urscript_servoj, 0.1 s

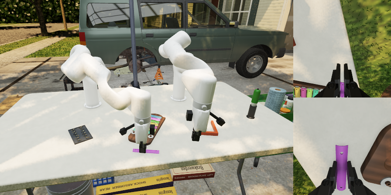R joints -7 57 49 84 -47 60 157, 618 -43 787, 0 0 -100, -97 26 0, 21. L joints -136 -51 130 78 42 70 65, 682 191 868, -2 -4 -100, 97 -26 -1, 7. Camera 1308 -144 1360, -90 16 -41, 17 99 0
servoj([-0.1275, 1.0018, 0.8560, 1.4645, -0.8221, 1.0545, 2.7441]) # right
rq_move(195) # right
servoj([-2.3674, -0.8935, 2.2706, 1.3611, 0.7350, 1.2248, 1.1360]) # left
rq_move(234) # left

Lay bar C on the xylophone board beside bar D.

servoj([-0.1455, 0.9717, 0.8677, 1.4773, -0.8032, 1.0691, 2.7314]) # right
rq_move(169) # right
servoj([-2.3100, -0.8934, 2.2658, 1.3800, 0.7435, 1.2117, 1.1755]) # left
rq_move(168) # left
